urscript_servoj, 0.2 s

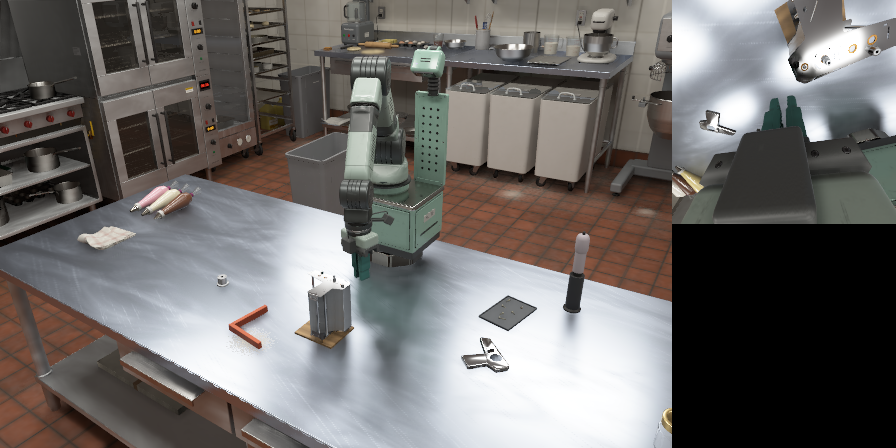R joints -23 37 0 107 4 36 35, 432 159 185, -1 3 -100, -26 -96 -3, 11. Camera 1507 891 947, -72 -54 -43, -59 81 -4
servoj([-0.3957, 0.6474, -0.0010, 1.8688, 0.0632, 0.6231, 0.6117])
rq_move(225)

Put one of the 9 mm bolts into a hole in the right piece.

servoj([-0.4827, 0.6378, -0.0220, 1.9504, 0.1294, 0.5486, 0.7758])
rq_move(226)
